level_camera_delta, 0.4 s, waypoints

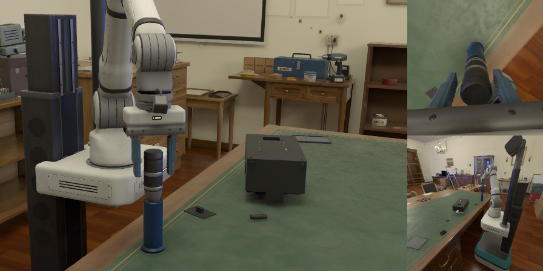R -88 295 926, 0 100 0, -95 0 -31, 54. Base. Camera 461, 1 24 97, 100 -3 0

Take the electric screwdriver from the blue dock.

R499522500500500500500
